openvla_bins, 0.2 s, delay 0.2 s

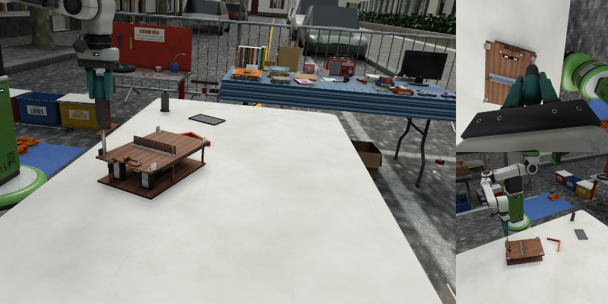R -344 -156 1015, -7 94 34, -100 -6 -3, 32. Base. Camera 1266, 7 -93 -36

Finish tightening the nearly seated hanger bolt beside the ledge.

128 131 129 128 128 128 0 128 128 128
